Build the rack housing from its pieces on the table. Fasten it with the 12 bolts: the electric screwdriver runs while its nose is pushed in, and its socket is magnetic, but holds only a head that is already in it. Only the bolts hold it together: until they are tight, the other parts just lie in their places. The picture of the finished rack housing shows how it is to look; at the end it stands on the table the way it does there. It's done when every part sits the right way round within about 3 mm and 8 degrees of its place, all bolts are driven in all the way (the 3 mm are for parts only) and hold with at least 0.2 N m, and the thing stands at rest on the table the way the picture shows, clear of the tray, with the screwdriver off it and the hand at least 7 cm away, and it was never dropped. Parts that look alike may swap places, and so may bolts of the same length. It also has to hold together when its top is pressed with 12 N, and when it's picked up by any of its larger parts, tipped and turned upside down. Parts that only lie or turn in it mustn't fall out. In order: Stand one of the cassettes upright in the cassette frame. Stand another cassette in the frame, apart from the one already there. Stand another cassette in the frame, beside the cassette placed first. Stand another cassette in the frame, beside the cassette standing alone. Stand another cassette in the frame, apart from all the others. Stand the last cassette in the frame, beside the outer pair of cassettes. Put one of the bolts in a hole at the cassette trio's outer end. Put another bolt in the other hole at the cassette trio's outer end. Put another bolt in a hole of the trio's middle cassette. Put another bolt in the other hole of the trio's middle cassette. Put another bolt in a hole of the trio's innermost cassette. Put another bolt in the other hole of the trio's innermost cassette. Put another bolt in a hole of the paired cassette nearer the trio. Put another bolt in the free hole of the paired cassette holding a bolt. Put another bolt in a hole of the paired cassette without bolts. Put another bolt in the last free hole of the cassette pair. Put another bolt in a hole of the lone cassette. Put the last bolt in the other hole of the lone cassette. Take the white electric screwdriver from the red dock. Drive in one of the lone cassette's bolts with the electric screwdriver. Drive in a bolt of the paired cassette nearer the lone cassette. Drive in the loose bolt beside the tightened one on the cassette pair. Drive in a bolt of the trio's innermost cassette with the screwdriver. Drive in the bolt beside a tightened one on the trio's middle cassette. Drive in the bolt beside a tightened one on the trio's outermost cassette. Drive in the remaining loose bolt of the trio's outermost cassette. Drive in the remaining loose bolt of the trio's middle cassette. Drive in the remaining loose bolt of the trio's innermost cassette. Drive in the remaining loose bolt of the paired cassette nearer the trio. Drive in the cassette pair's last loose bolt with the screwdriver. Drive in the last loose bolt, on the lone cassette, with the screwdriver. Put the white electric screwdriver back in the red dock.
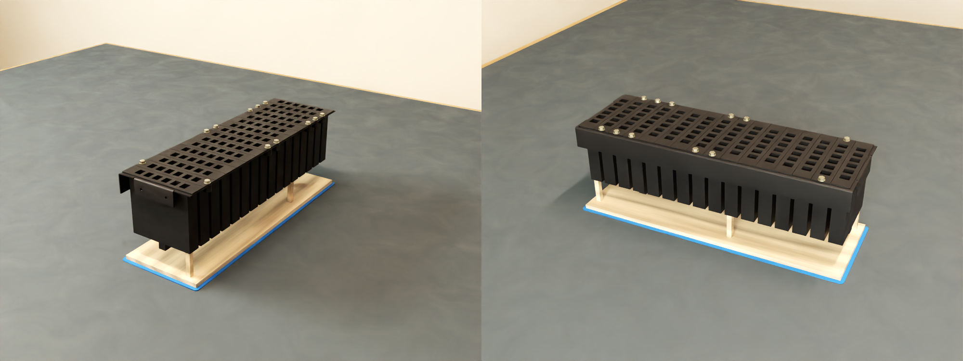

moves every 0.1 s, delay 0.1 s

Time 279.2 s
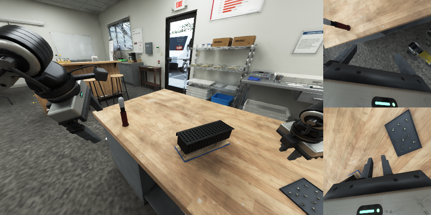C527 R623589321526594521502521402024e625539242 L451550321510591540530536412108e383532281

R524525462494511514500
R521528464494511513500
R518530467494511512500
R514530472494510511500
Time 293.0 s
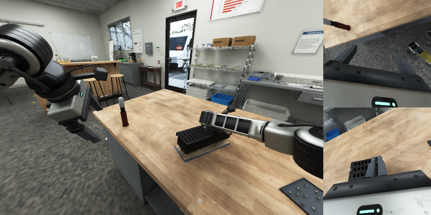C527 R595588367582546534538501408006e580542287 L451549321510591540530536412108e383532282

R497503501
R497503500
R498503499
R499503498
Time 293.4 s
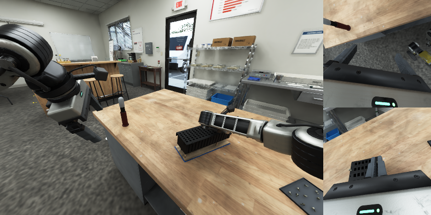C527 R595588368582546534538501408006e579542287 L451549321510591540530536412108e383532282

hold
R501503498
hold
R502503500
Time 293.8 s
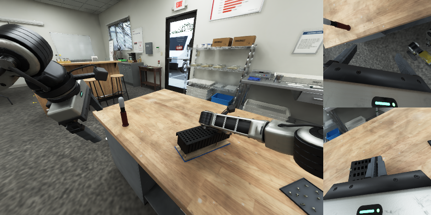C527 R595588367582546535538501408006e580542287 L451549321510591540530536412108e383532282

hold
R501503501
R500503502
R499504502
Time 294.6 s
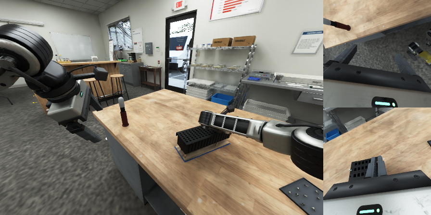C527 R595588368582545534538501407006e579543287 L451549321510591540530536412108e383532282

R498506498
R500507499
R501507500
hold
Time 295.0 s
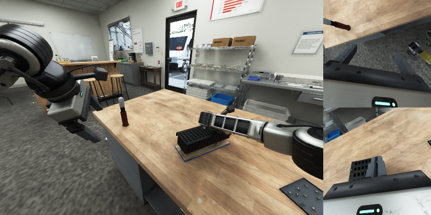C527 R595588368582545535538501408006e579543287 L451549321510591541530536412108e383532282

hold
hold
hold
hold
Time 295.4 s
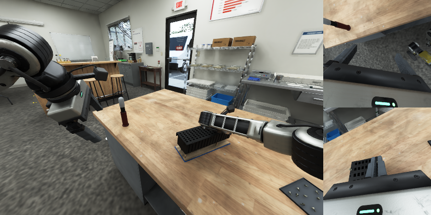C527 R595588368582545535538501408006e579543287 L451549321510591541530536412108e383532282

R501505500
R501501499
R501499499
hold
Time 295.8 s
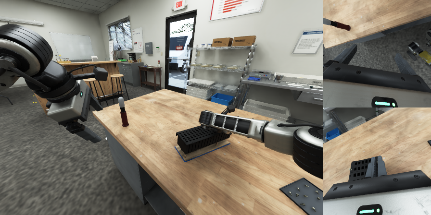C527 R595588367582546534538501408006e579542287 L451549321510591540530536412108e383532282

R500500500
hold
R499502501
hold
R499501499
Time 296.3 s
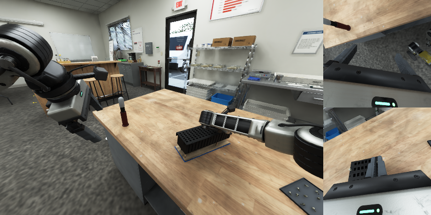C527 R595588367582546534538501408006e579542287 L451549321510591540530536412108e383532282

R500501499
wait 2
R502502500
hold
R502502501
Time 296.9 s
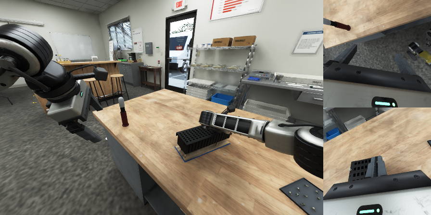C527 R595588367582546534538501408006e580542287 L451549321510591540530536412108e383532282

R501502502
R500502502
R499502501
R498502500
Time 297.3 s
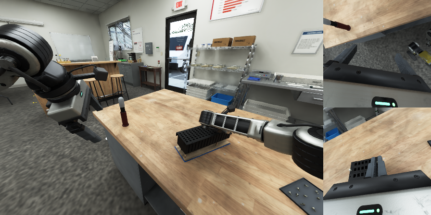C527 R595588368582546534538501407006e579542287 L451549321510591540530536412108e383532282

R498502499
R498502499
R499502498
hold
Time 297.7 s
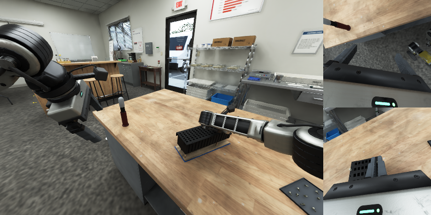C527 R595588367582546534538501408006e579542287 L451549321510591540530536412108e383532282

R500502498
R501502499
R502502500
R503502501
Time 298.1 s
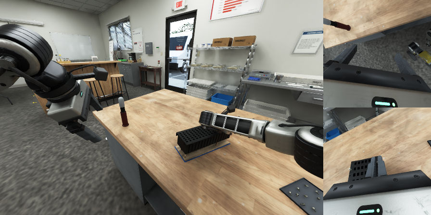C527 R595588367582546534538501408006e580542287 L451549321510591540530536412108e383532282

hold
R501502502
R500502502
R499503501
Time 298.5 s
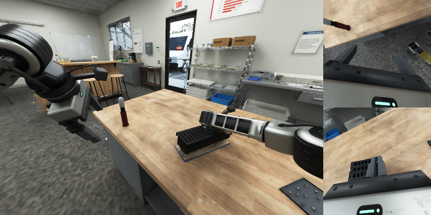C527 R595588367582546534538501408006e580542287 L451549321510591540530536412108e383532282

R497503501
R497503500
R497503499
hold
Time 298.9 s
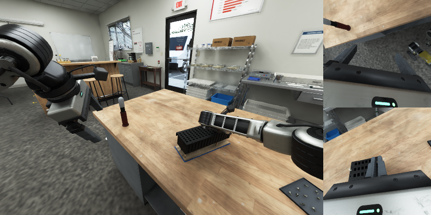C527 R595588368582546534538501407006e579543287 L451549321510591540530536412108e383532282

R500504499
hold
R501505499
hold
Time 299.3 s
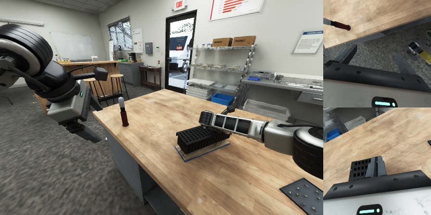C527 R595588367582546535538501408006e580542287 L451549321510591540530536412108e383532282

hold
hold
hold
hold
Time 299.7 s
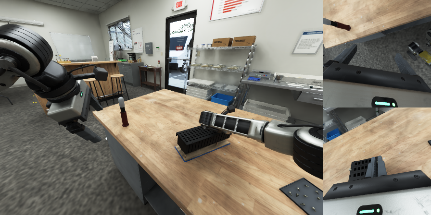C527 R595588367582545535538501408006e580542287 L451549321510591540530536412108e383532282

hold
hold
hold
R501504499
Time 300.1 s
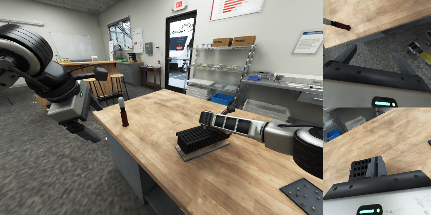C527 R595588367582545535538501408006e580542287 L451549321510591540530536412108e383532282

R500503499
R501501499
R502499498498499501500
R504497495496499501500
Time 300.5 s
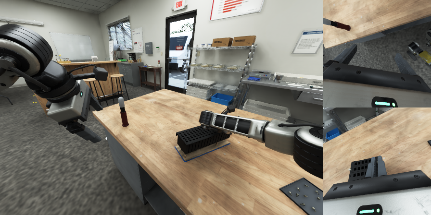C527 R595588367582546534539501408006e580542287 L451549321510591540530536412108e383532282

R508496489493497502500
R511499482488494504500
R517504473483491506500
R521509466479488508500
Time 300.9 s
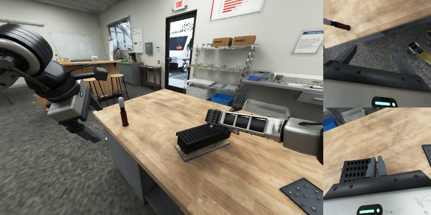C527 R598587361577554533545490411006e587539284 L451549321510591540530536412108e383532282

R524515460475485510500
R525519456473483511500
R526520455474481511500e539493462
R526520455475479512500
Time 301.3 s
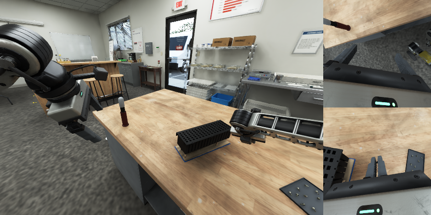C527 R608594344561575526566469432006e606535271 L451549321510591540530536412108e383532282

R526521454477478513500
R526520454478477514500
R527519454480476515500
R527517453482475515500
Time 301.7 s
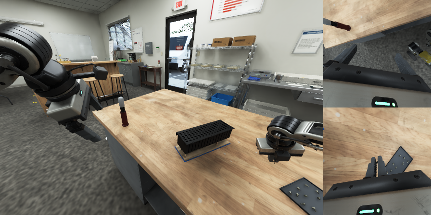C527 R619602325538591515590468469006e620534253 L451549321510591540530536412108e383532282

R527517453484474516500
R524517456486475516500
R520516462489478514500
R516514469491481511500e504502484
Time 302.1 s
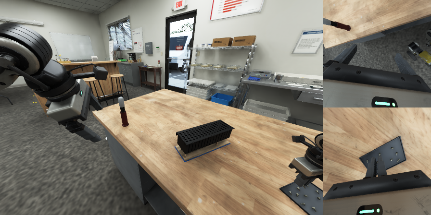C527 R630609306512599503599488509006e627536236 L451549321510591540530536412108e383532282

R512512478494486509500
R509509486496491506500
R505507493
R502504498499498501500
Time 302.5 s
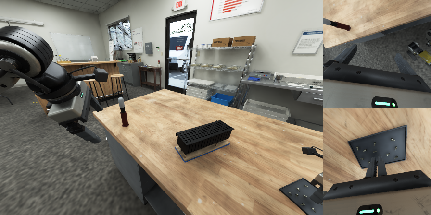C527 R635615298500600497596501527006e628538230 L451550321510591540530536412108e383532281

hold
hold
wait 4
R500501500
R500502500
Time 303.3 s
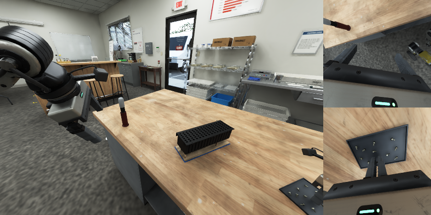C527 R635615298500600496596501528006e628539231 L451550321510591540530536412108e383532281

R500504499
R500505499
R500506500
R500506500
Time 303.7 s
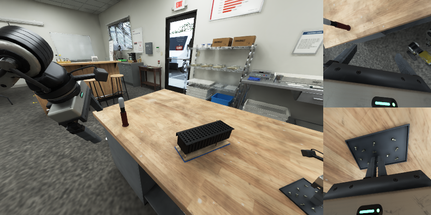C527 R635617298500600496596501528006e628539231 L451550321510591540530536412108e383532281

R500505500
R500503500500500500515
R499501500500500500510
hold
